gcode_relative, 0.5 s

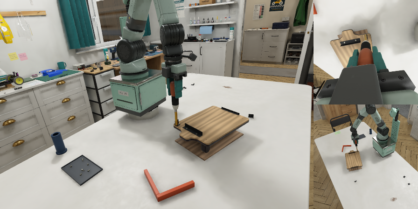R 333 -156 237, 0 1 -100, -95 31 0, 34. Camera 717 -763 517, -57 71 -41, 80 59 -8

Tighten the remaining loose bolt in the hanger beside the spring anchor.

G91 G1 X1.3 Y1.2 Z-6.8 A0.0 B0.0 C0.0 S0.4
